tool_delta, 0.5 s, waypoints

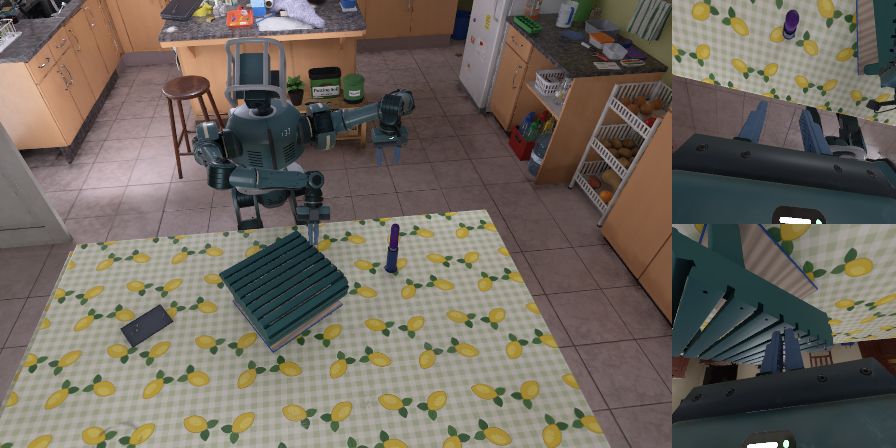R -96 1082 1035, -2 79 -61, 99 10 10, 5. L 159 879 1211, 0 100 0, -99 0 -12, 46. Base. Camera 1283, -1 70 72, 100 2 0

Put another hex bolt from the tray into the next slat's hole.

R499499509500500501495 L500500500 B500500500
